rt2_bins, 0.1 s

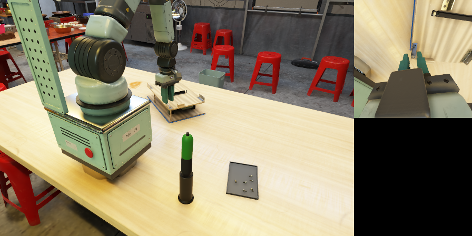R 348 -20 108, -1 -1 -100, 97 -26 0, 23. Camera -430 -567 579, 72 46 -51, 54 -84 -1

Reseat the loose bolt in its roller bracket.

0 128 126 128 127 128 142 201
